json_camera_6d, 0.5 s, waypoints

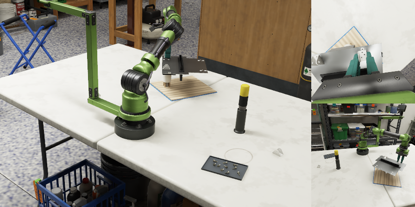R 62 -253 2182, -4 91 42, 1 -42 91, 22. Camera 1618, 3 -90 -43
{"arm": {"position": [0.062, -0.253, 2.182], "rotation": [-0.999, -0.044, -0.006, 0.013, -0.422, 0.906], "gripper": 0.022}}

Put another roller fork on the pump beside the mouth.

{"arm": {"position": [0.056, -0.246, 2.188], "rotation": [-0.999, -0.044, -0.006, 0.013, -0.422, 0.906], "gripper": 0.000}}
